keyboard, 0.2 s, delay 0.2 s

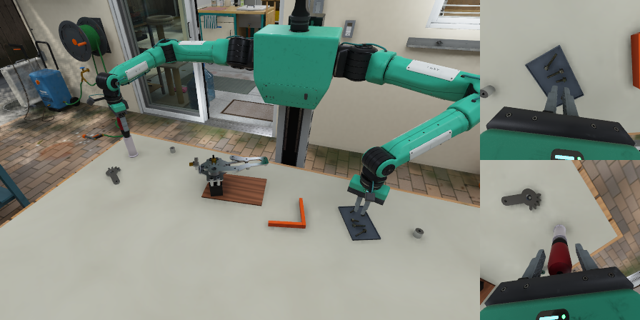R -560 580 1040, -1 100 0, -62 0 78, 62. L 399 682 596, 0 100 0, -80 0 60, 12. Base. Camera 1510, -2 61 79, 100 3 0

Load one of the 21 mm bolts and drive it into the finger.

R> a1 f1 x38 L> d1 f9 e16
